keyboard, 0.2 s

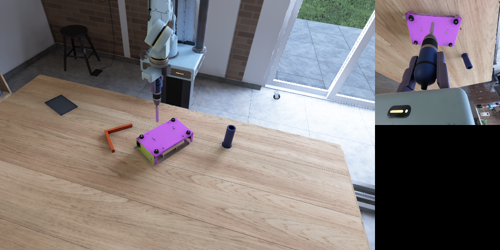R -72 528 781, -1 100 1, 52 0 86, 34. Base. Camera 825, 5 69 73, 100 -7 0

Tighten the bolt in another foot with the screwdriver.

> a21 r1 s22 e5 x34
